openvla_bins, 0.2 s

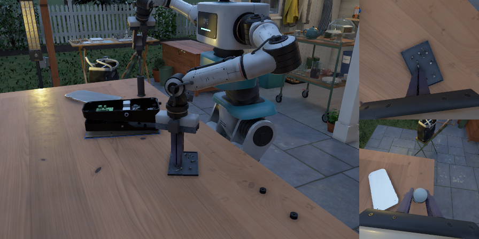R -218 -388 1595, -21 62 75, 91 -16 39, 37. L -7 137 990, 0 92 38, 95 11 -27, 3. Base. Camera 1282, 0 -92 -38

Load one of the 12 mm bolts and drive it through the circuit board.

128 128 128 128 128 128 53 128 122 125 128 128 128 1 128 128 128
